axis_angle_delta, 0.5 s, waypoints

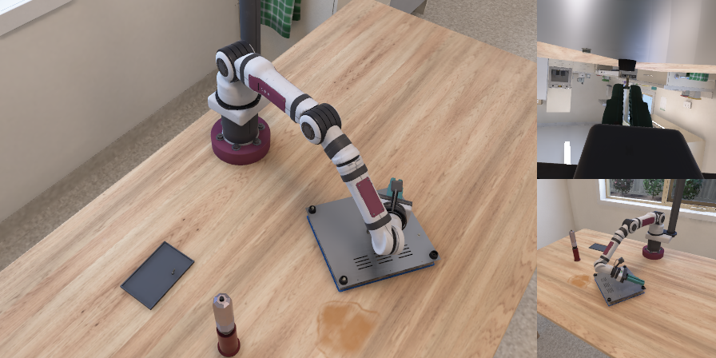R 440 90 71, -32 89 -33, -94 -34 -1, 6. Camera 638 -694 986, -39 50 -77, 78 62 1

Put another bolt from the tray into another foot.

position: 0.3 0.1 -0.5; gripper: 0.0
